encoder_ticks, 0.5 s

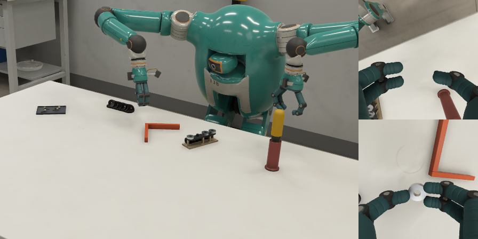R joints 84 88 -61 128 86 -66 22, 446 -222 73, 18 22 -96, 73 63 28, 18, tips 0 -20 130, 12 15 130, -12 15 130. L joints 113 107 -86 137 -79 79 115, 353 317 129, 0 0 -100, 49 87 0, 41, tips 0 29 129, 12 -29 131, -12 -28 131. Torso joints 387. Base. Camera 2035 654 772, -84 -38 -38, -43 90 5
2999,3044,1358,3507,3023,1297,2299,18,0,-20,130,12,15,130,-12,15,130,3335,3263,1074,3610,1146,2949,3361,41,0,29,129,12,-29,131,-12,-28,131,387,0,0,2048

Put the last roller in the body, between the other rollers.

3083,2819,1333,3447,2929,1264,2350,4,0,-17,128,12,12,129,-12,11,129,3340,3267,1079,3611,1151,2954,3360,41,0,30,130,12,-29,131,-12,-28,130,384,0,0,2048
